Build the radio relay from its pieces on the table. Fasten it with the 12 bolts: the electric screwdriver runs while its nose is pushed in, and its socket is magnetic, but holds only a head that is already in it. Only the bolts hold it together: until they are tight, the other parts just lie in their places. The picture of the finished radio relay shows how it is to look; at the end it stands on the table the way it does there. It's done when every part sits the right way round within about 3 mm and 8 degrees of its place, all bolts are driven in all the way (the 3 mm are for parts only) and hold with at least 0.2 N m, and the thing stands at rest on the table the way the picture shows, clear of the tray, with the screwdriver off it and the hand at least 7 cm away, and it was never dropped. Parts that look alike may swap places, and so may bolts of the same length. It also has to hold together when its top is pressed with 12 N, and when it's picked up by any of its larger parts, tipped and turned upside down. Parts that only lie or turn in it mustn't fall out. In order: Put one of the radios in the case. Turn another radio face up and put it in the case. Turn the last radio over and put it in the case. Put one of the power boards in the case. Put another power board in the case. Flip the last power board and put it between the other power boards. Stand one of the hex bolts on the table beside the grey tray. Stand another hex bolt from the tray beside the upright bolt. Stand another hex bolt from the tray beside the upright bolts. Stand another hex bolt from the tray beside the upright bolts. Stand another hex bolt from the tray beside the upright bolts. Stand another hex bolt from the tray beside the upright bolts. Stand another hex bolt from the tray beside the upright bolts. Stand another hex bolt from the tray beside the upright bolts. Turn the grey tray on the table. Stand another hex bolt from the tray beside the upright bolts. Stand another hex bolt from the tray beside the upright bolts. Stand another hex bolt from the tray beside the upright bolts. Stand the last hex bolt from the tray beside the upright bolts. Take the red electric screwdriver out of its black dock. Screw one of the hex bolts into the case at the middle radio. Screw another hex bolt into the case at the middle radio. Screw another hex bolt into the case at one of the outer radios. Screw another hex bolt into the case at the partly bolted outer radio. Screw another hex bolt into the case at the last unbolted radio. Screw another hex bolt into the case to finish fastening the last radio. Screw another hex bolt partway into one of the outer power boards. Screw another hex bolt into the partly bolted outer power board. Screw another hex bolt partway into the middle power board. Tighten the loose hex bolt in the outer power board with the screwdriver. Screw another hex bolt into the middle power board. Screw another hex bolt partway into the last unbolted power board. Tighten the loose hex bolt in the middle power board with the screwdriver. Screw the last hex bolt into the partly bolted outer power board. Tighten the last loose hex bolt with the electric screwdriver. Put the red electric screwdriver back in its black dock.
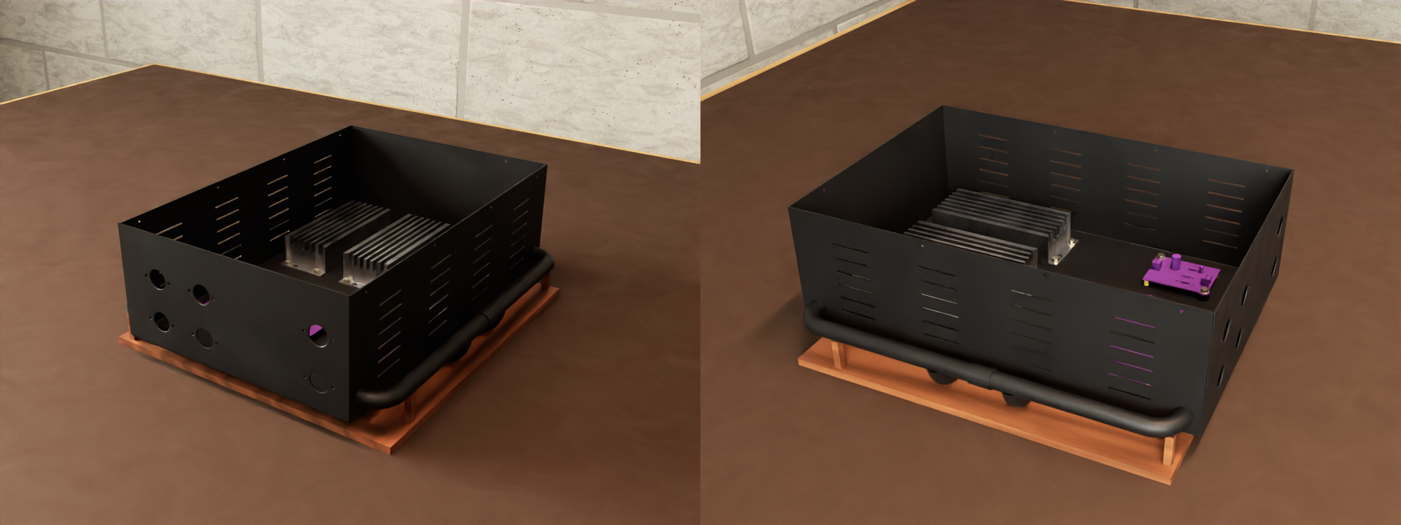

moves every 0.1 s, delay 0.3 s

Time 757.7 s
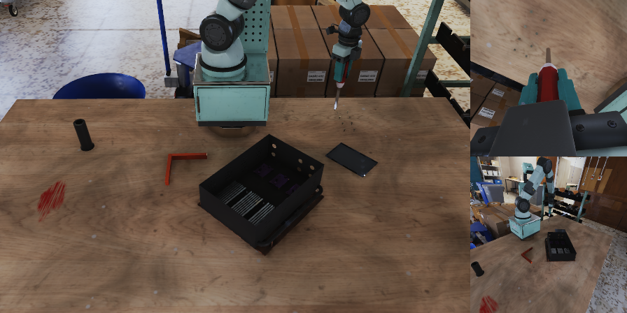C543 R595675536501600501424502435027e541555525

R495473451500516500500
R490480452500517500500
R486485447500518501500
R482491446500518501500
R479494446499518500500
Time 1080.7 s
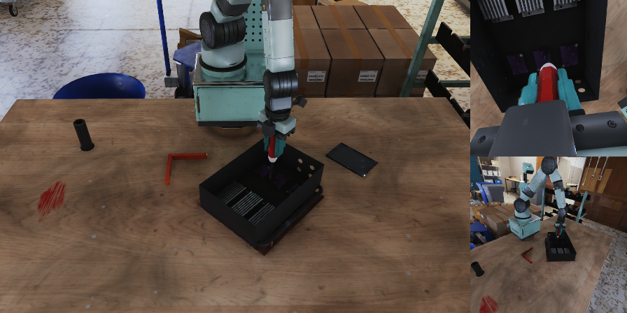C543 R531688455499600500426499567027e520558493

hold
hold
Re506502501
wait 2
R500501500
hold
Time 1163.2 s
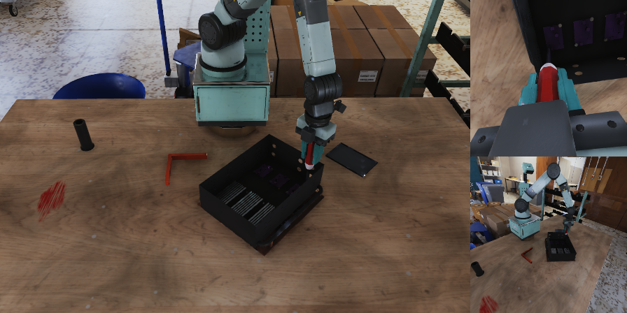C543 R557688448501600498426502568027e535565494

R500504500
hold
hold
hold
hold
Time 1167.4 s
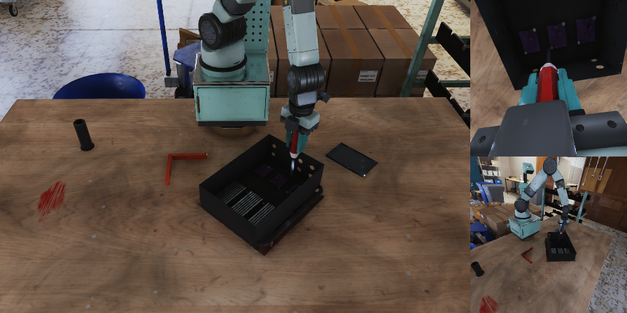C543 R547685457500600500427500568027e529559499

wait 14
R499500501
R498501502
R497502504
R496503504
R497502503
hold
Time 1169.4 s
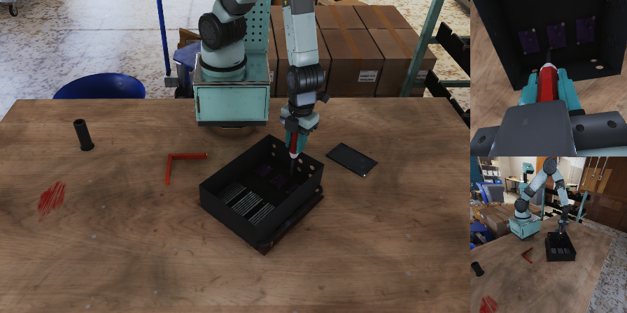C543 R547686457500600500427500568027e529559498

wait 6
R500499501
R498499500501500499500
R498499498502500499500
hold
hold
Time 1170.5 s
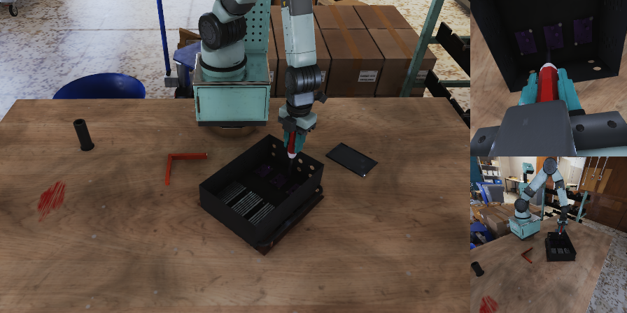C543 R546687458500600500427500568027e529559498

hold
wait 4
R500501500
R500503500
R500504500
R500504501
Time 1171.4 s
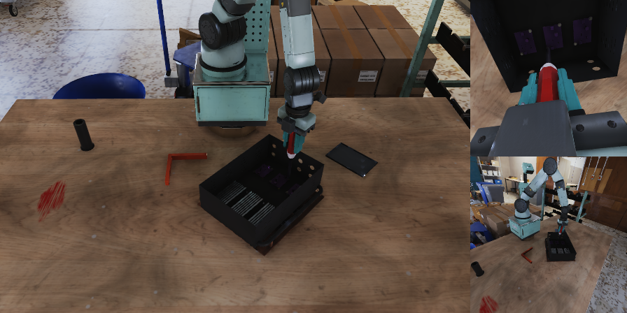C543 R545687458501600502427499568027e528559497

R500504501
hold
hold
R500503501
R500503500
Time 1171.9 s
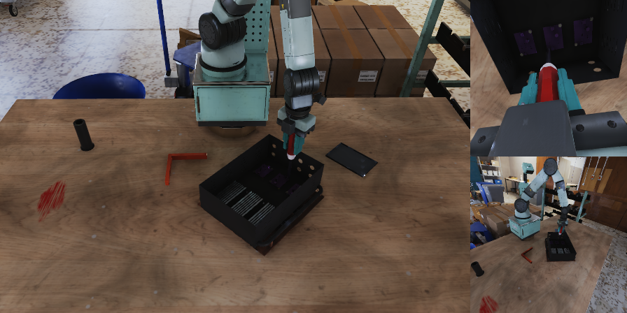C543 R545688458501600502427499568027e528560497

hold
R500503501
R500504501
hold
hold
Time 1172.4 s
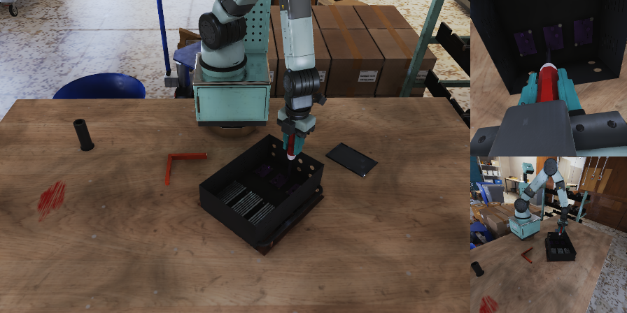C543 R545688458501600502427499568027e529560496

hold
hold
hold
hold
hold
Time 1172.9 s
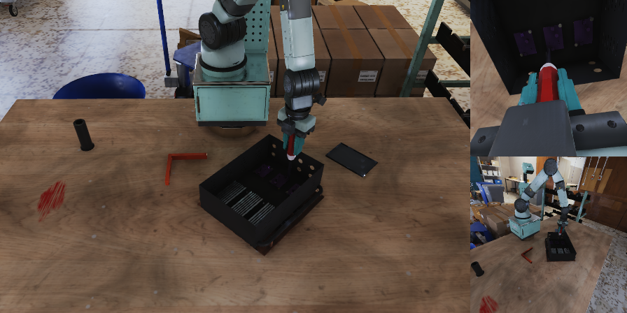C543 R545688458501600502427499568027e529560496

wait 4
R500500500
R500498500
R500497500
R500496501
R500494501
R500494500
hold
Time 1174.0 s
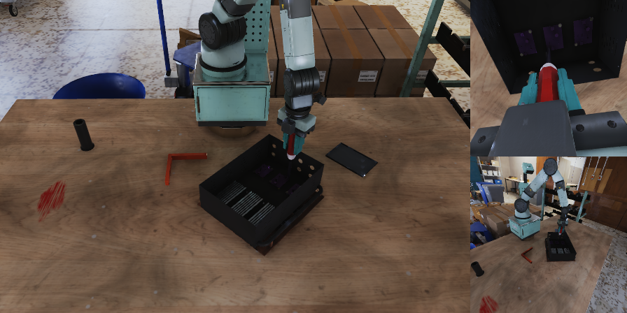C543 R545688458501600502427499568027e528560496

hold
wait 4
R500498500
R500493500
R499488501
R496487504
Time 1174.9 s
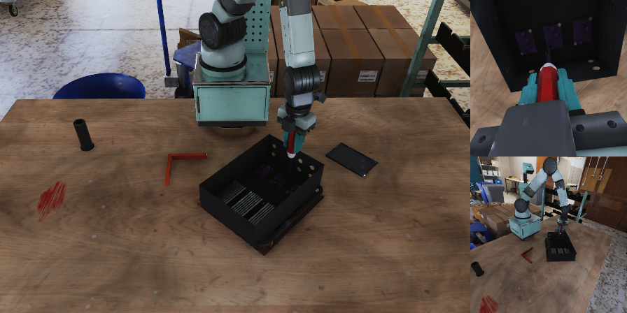C543 R545686458501600502427499568027e528559497

R492490508
R487493513499500500500
R484495516499500501500
R484497517499500501500
R486500515
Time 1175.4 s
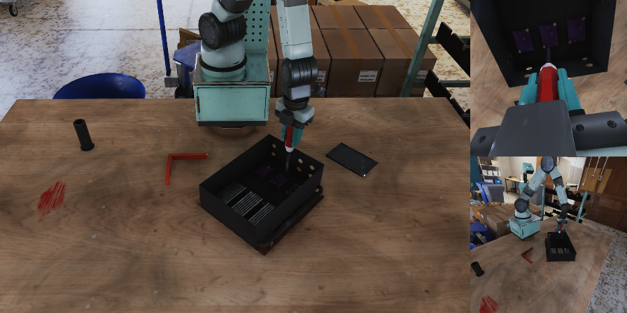C543 R543682459501600502427499568027e525556501

R488504511
R491507507
R495511504
R498513502
R500509501499500500500
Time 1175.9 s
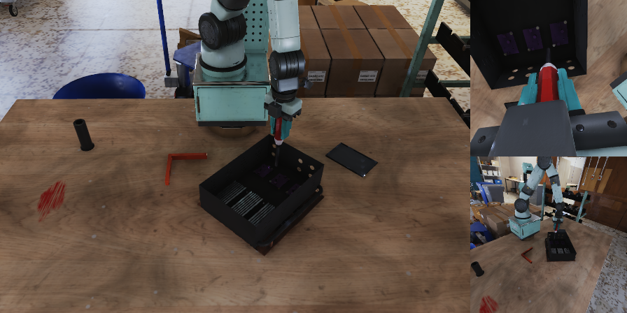C543 R536682467500600501427500568027e521552505

hold
hold
R500499500
hold
hold
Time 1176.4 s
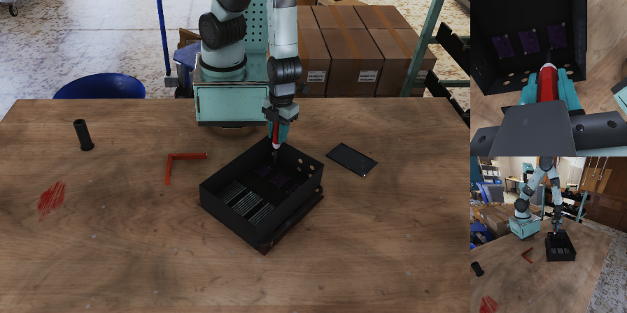C543 R535686468500600500427500568027e523554502

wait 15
R498500502
R497501504
R496502504
R497501503
hold
hold
hold
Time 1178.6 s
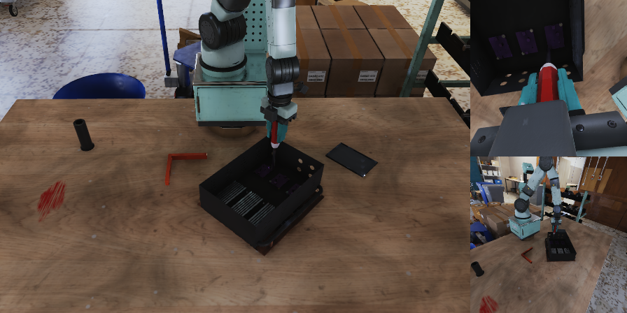C543 R534687469500600500427500568027e522554502

R500500500
hold
hold
R500499500
hold
R500501500
R500503500
R500504500
R500504500
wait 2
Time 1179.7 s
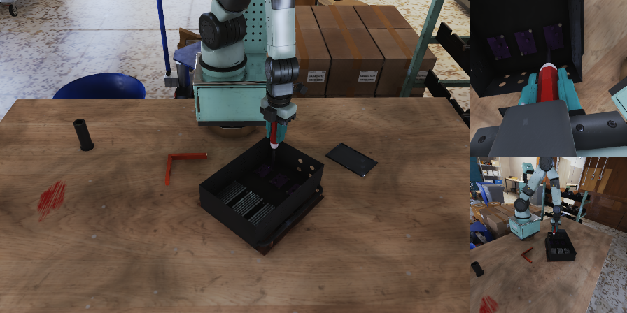C543 R533687470500600500427500568027e522554502

hold
hold
R501503500
hold
hold
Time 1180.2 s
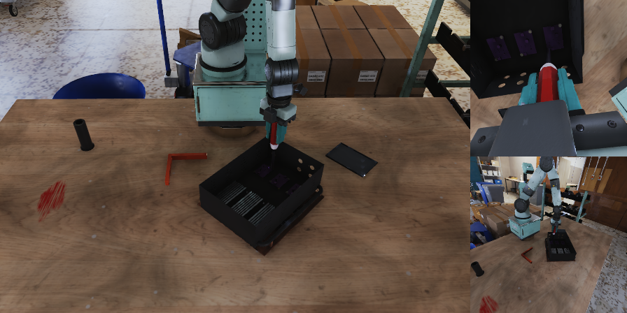C543 R533688470500600500427500568027e523555501

hold
R500503500
hold
hold
hold
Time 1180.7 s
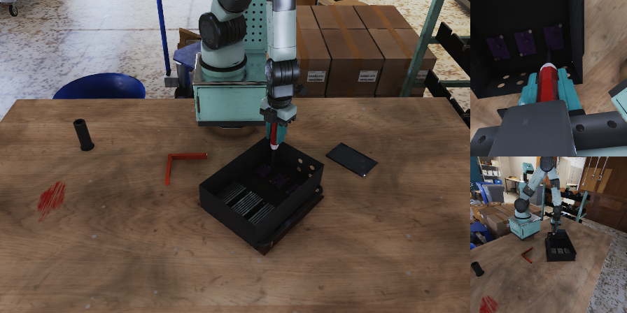C543 R533688470499600500426500568027e523555501

hold
hold
hold
hold
hold
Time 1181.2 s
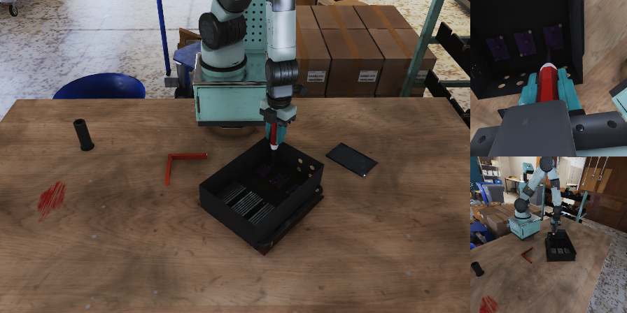C543 R533688470500600500427500568027e523555501

hold
R501501500
R501498500
R501496500
R500496500
R500494500
R500493500
R500494501
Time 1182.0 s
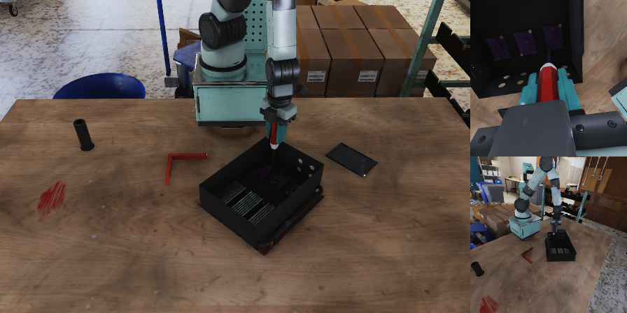C543 R533688470499600500427500568027e523554501

hold
R500499500
hold
hold
hold
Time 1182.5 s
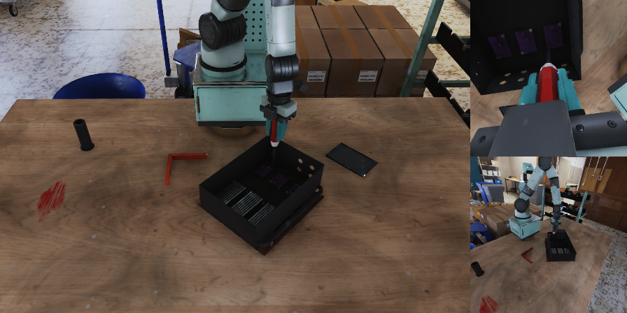C543 R533685470500600500427500568027e522553503

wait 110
R500498500
R500489500
R500477500
R500467500
R499464500
R496464498
R492467496500501500500
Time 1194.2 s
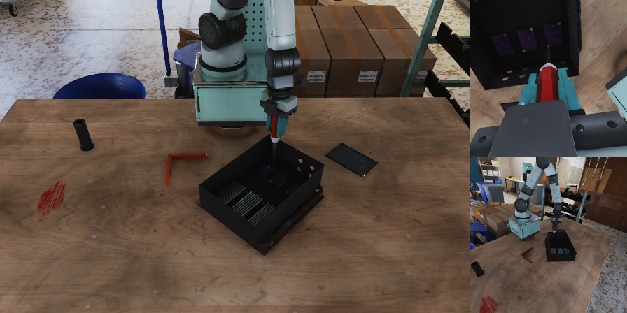C543 R533680470500600500427500568027e520551507

R486470492
R480473489500501500500
R473477485500502500500
R467480482500502500500
R461483479500503501500
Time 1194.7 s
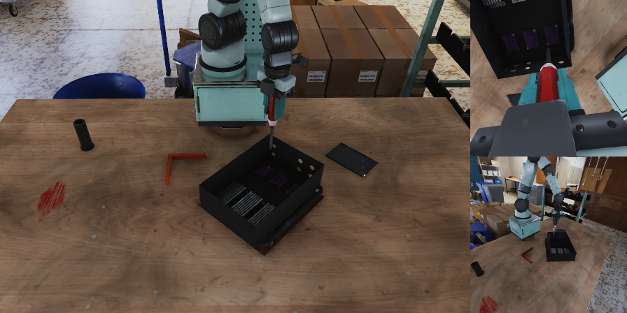C543 R529663468500600500427500569027e510544519

R454485476500503501500
R451486475500503501500
R448485474500503500500
R449486477500503500500
R447487479500503500500e496503487
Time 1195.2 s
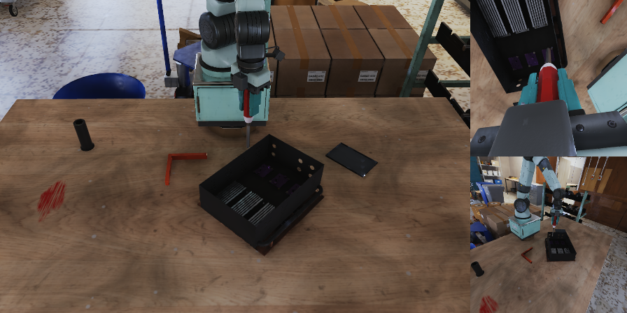C543 R510653457500600500430500572027e503543520

R448491485500503501500
R446493489500503501500
R444495496500503501500
R443496501500503500500
R443498505500503500500
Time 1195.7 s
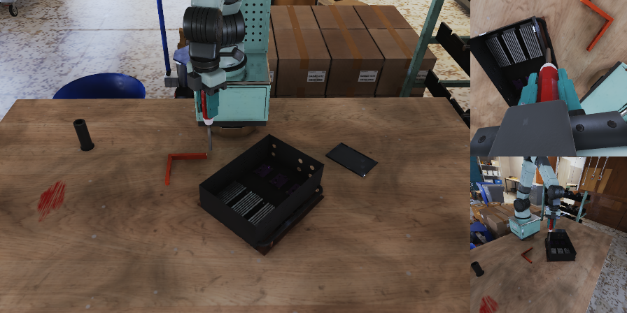C543 R483648447500600500434500575027e499544514

R443499507500503501500
R443499507500503501500
R441500508500503501500
R442501509500503500500
R444502512500503500500
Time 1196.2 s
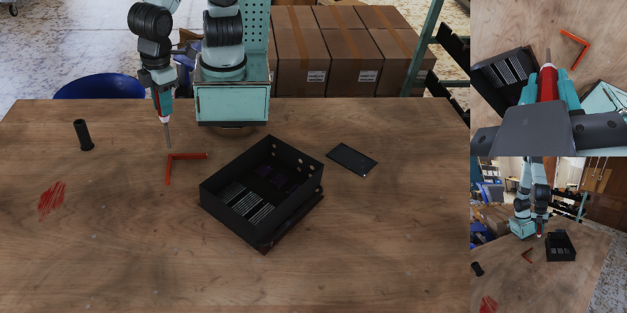C543 R454646449499600500438499579027e493546509

R444503517500503500500
R449503522500503501500
R451504529500503501500
R454506533500503501500
R456508537
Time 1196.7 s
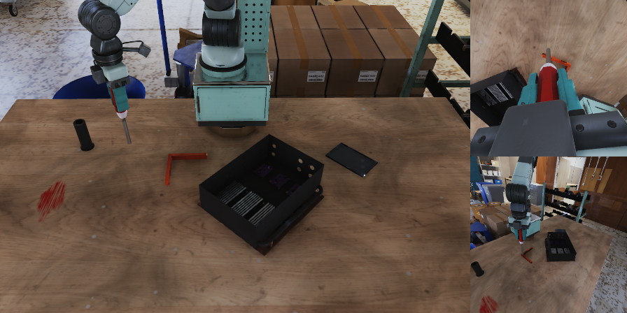C543 R425647455500600500443500582027e482550501

R456510539500502500500
R458510540500503500500
R458510541
R461508540500502501500
R462508539501503501500
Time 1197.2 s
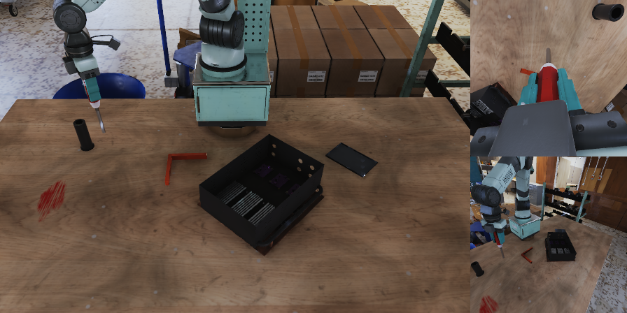C543 R402652473500600500446499584027e470553500

R464508537e473512501
R466509536500502500500
R470509531500502500500
R475508526500502500500
R482506518
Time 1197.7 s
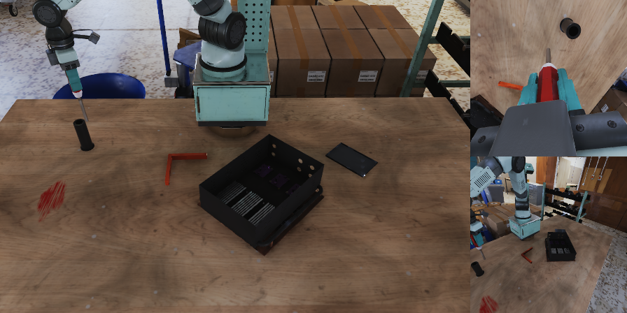C543 R383656493499600501450499586027e455558501

R486506514500501501500
R491508508
R495511504
R498517501
R499524500
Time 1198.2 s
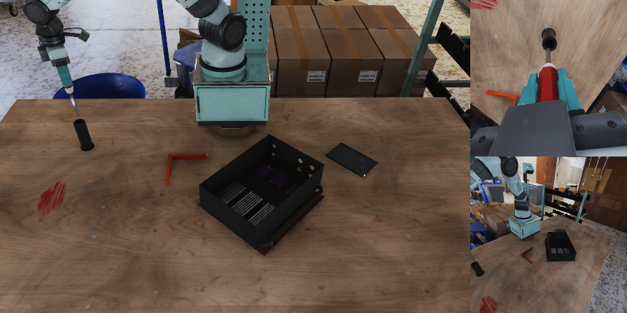C543 R372661505499600501452499588027e445563503

R500532499
R500538499
R501539500
R500537500
R500529500
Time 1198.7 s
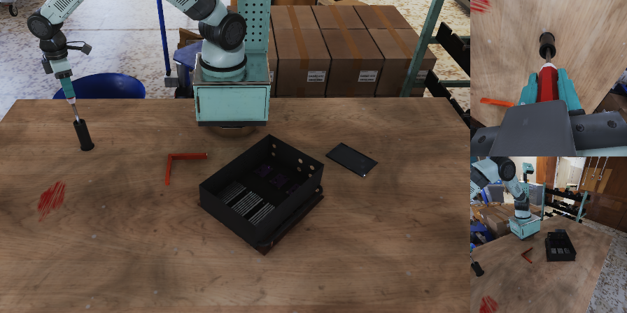C543 R371673505499600501452499588027e440567502

R500522500
R500513501
hold
hold
hold
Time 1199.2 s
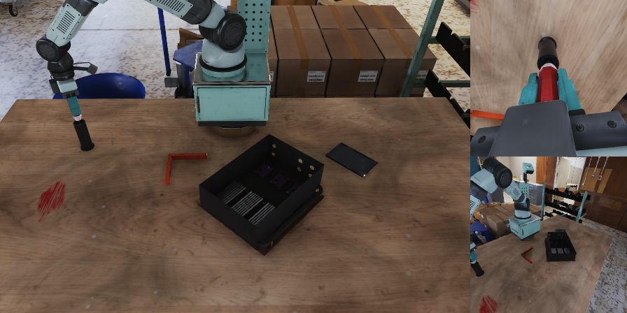C543 R371689505499600501452499588027e433575500

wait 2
R500500500
R500502499
R499504499
R499505499
R499504500
R500503501
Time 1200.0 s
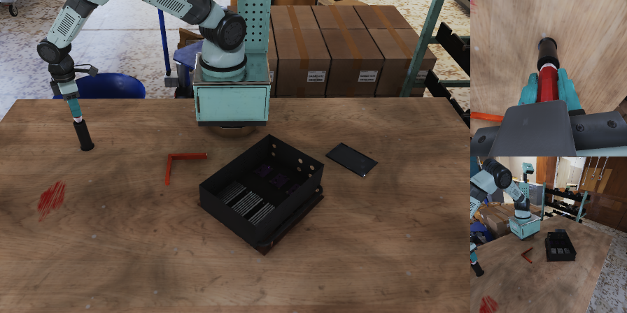C543 R371690505499600501452499588027e432576500

R499502501
hold
R500500500
hold
hold
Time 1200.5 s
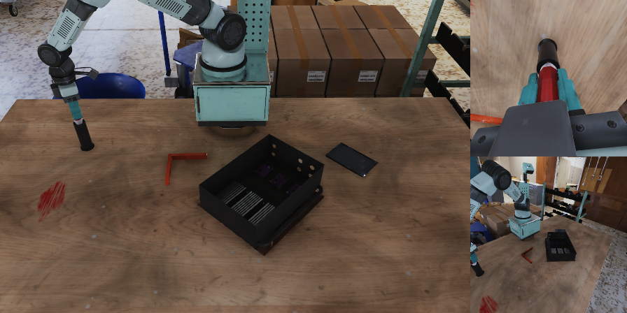C543 R371692505499600501452499588027e431577500

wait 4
R500500500
hold
R500501500
hold
R500501500
hold
R500501500
hold
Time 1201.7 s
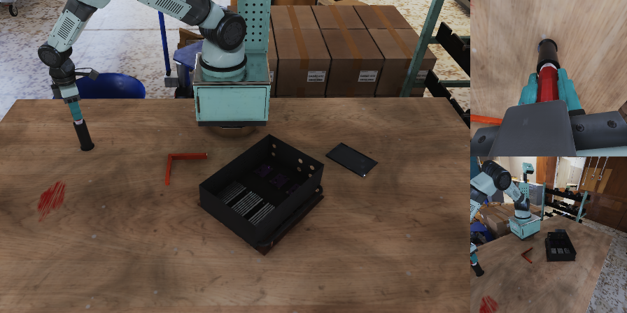C543 R371693505499600501452499588027e431578500

hold
R500500500
R500501500
hold
hold
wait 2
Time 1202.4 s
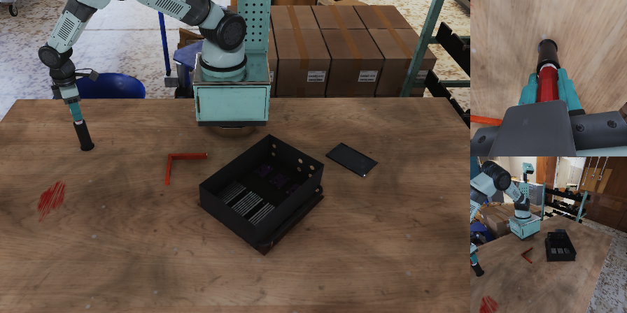C543 R371693505499600501452499588027e430578500

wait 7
Re494496515
R499501500500500500529
hold
hold
hold
hold
hold
R500498500
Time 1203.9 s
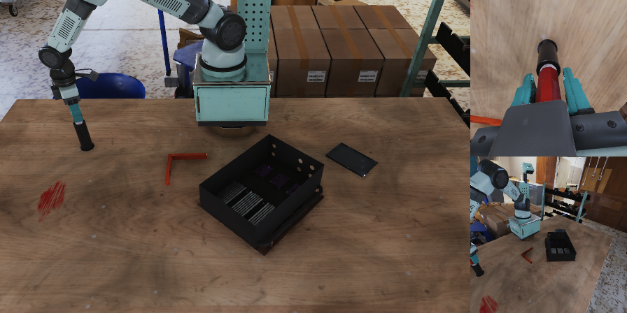C543 R371693505499600501452499588048e429577503

R500492500
R501485500
R501477500
R500472500
R499465500
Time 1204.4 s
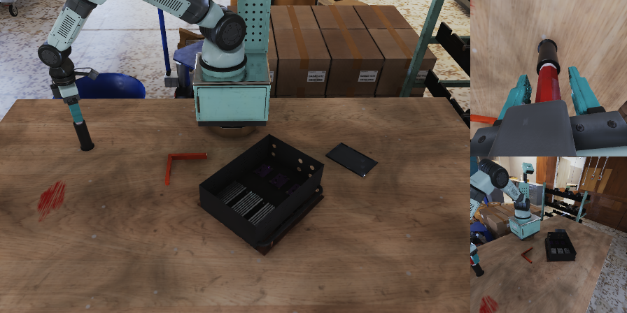C543 R371691505499600501452499588056e429576503

R499461500
R499462500
R500468500
R500475500
R500483500
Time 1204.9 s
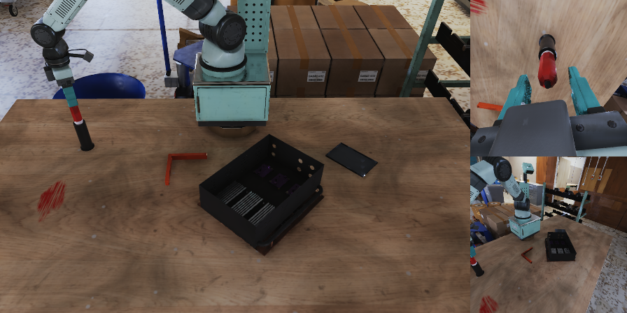C543 R371675505499600501452499588056e436568505

R500491500
R500497500
hold
hold
hold
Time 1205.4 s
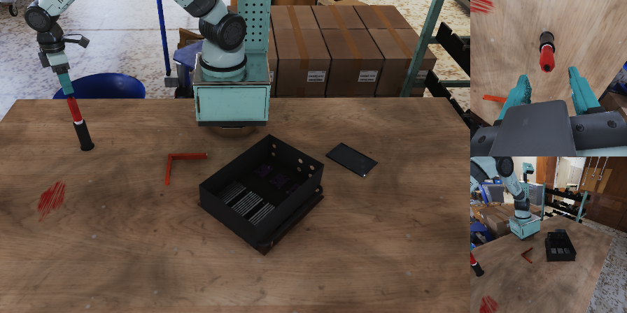C543 R371665505499600501452499588056e441564507

hold
hold
hold
hold
hold
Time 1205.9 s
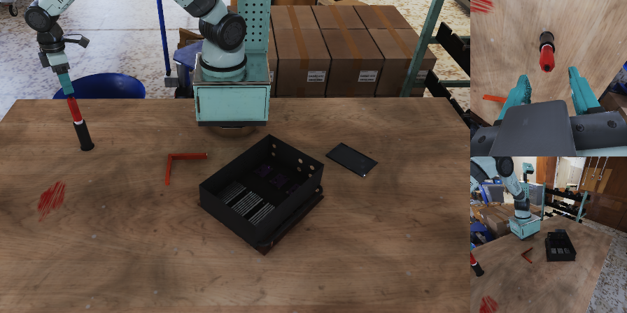C543 R371665505499600501452499588056e441564507

hold
hold
hold
hold
hold
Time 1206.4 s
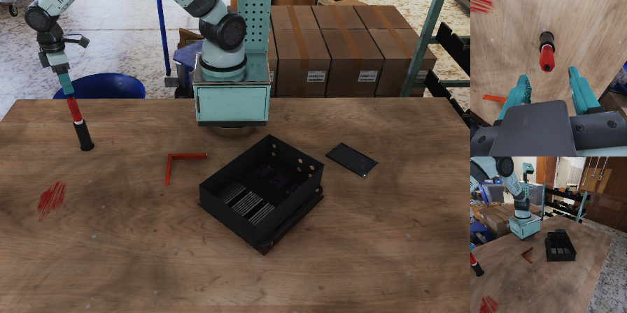C543 R371665505499600501452499588056e441564507

done
